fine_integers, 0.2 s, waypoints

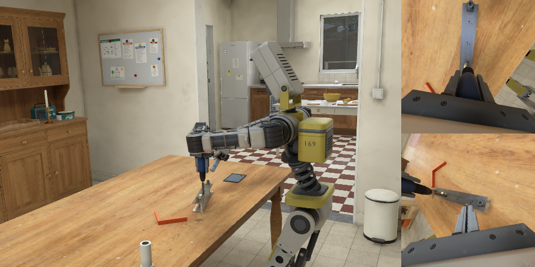R 504 -132 892, 18 66 -73, 69 -62 -39, 2. L 468 40 939, 1 -1 -100, -98 -17 -1, 36. Base. Camera -454 1612 1481, 50 -85 -19, -87 -50 -4
50388,-13221,89202,-23195,-8496,-5629,186,46828,3961,93924,24053,-20178,179,3600,0,0,0

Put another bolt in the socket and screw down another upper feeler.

50394,-9440,87476,-20735,-11685,-8123,0,46878,4052,93427,24031,-20164,152,2652,1,-9,-4
